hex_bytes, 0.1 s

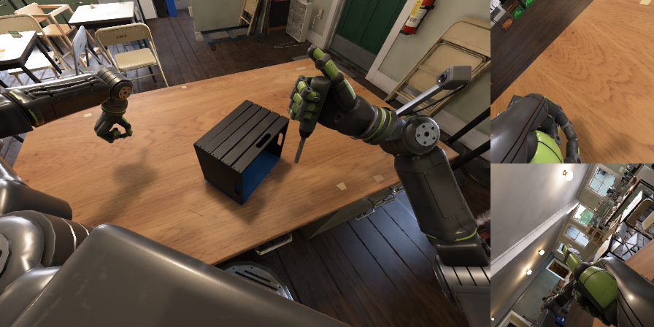R 77 171 245, -88 -20 -43, -41 -10 91, 0, tips 66 95 80, 22 45 81, 5 40 76, -11 38 73, -29 49 76. L -431 476 460, 12 99 4, 97 -12 22, 0, tips 18 -39 106, 20 -52 108, 7 -44 67, -10 -42 60, -21 -40 54. Base. Camera 596, 0 81 59, 100 0 0

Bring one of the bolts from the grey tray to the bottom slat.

800800800800800800FFC80080080080080080080080080080080080080080080085F9147D07FC7F6886FFF800800800800800800800800800800800800800800800800800800
